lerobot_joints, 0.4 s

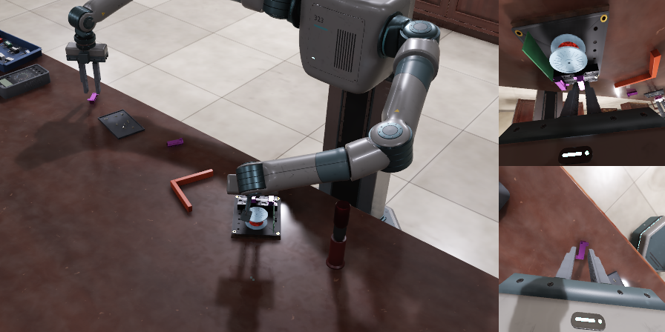R joints 105 82 -120 78 -85 75 -42, 478 -730 43, -1 0 -100, -58 82 0, 30. L joints 80 25 -95 72 -51 86 79, 568 56 59, -57 -42 -71, 60 -80 -1, 15. Torso joints 628. Base. Camera 1709 943 1217, -63 -50 -60, -63 77 2
{"right_j1.pos": 104.6, "right_j2.pos": 82.5, "right_j3.pos": -120.3, "right_j4.pos": 77.5, "right_j5.pos": -84.6, "right_j6.pos": 75.1, "right_j7.pos": -41.6, "right_grip.pos": 24, "left_j1.pos": 80.4, "left_j2.pos": 24.8, "left_j3.pos": -94.9, "left_j4.pos": 72.0, "left_j5.pos": -51.0, "left_j6.pos": 85.8, "left_j7.pos": 78.9, "left_grip.pos": 12, "t1.pos": 628.2, "forward.pos": 0.0, "left.pos": 0.0, "turn_left.pos": 0.0}

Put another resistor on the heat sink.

{"right_j1.pos": 104.6, "right_j2.pos": 82.5, "right_j3.pos": -120.3, "right_j4.pos": 77.5, "right_j5.pos": -84.6, "right_j6.pos": 75.1, "right_j7.pos": -41.6, "right_grip.pos": 24, "left_j1.pos": 80.0, "left_j2.pos": 24.6, "left_j3.pos": -95.0, "left_j4.pos": 71.3, "left_j5.pos": -51.2, "left_j6.pos": 85.8, "left_j7.pos": 78.3, "left_grip.pos": 7, "t1.pos": 628.3, "forward.pos": 0.0, "left.pos": -0.1, "turn_left.pos": 0.0}
